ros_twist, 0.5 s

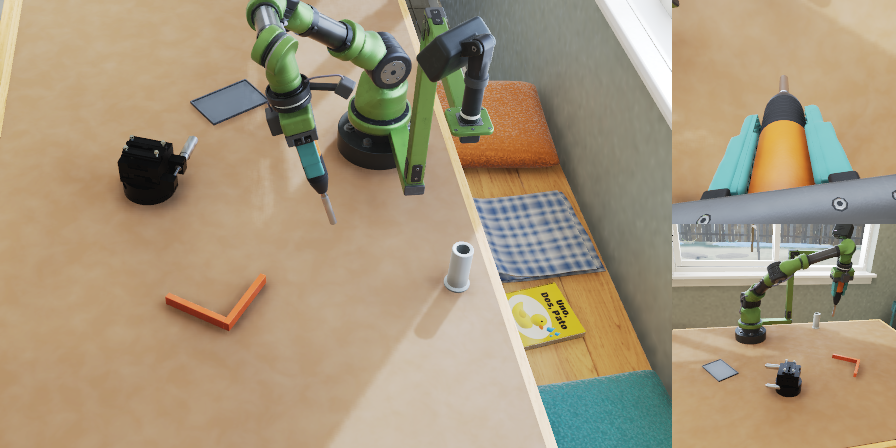R 193 392 307, -27 6 -96, 0 100 6, 36. Camera 364 1585 1354, -13 -70 -70, -99 14 4

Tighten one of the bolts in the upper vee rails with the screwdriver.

twist: {linear: {x: 0.194, y: -0.097, z: 0.023}, angular: {x: 0.03, y: -0.16, z: 0.00}}
gripper: {position: 0.026}
